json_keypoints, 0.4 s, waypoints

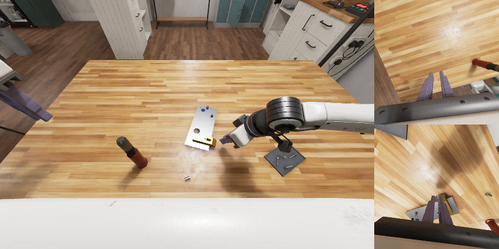R 385 -155 71, 26 22 -94, -63 78 1, 12. L 381 442 232, 0 0 -100, -14 -99 0, 20. Base. Head 0 55. Camera 143 0 526, 57 0 -82, 0 -100 0
{"right": {"points": [354.3, -181.5, 183.8, 394.9, -167.6, 70.7, 375.1, -143.1, 70.9]}, "left": {"points": [381.2, 442.0, 351.7, 377.9, 422.1, 231.7, 383.6, 461.9, 231.7]}, "base": [0.0, 0.0, 0.000], "head": [0.000, 0.961]}

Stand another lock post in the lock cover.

{"right": {"points": [415.2, -112.4, 194.4, 420.9, -120.3, 74.3, 413.6, -101.2, 74.5]}, "left": {"points": [380.6, 442.0, 352.1, 377.6, 422.0, 232.1, 383.3, 461.9, 232.1]}, "base": [-0.2, 0.0, 0.000], "head": [0.000, 0.960]}
